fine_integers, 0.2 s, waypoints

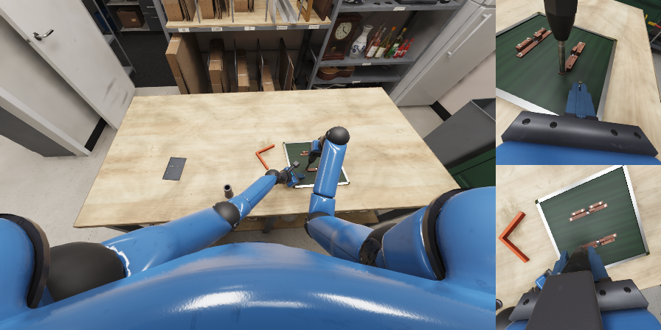R 547 -357 165, 34 -6 -94, -16 -99 0, 37. L 491 -319 28, 24 -81 -53, -96 -28 0, 2. Base. Camera 97 -3 829, 52 -3 -86, -6 -100 0
54699,-35712,16477,30550,-2426,5357,3729,49072,-31853,2796,18661,-14015,10349,172,0,0,0

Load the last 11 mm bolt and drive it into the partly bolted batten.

54708,-35712,16163,30503,-2583,5385,2719,49187,-31866,2364,18668,-14068,10389,28,2,-27,0
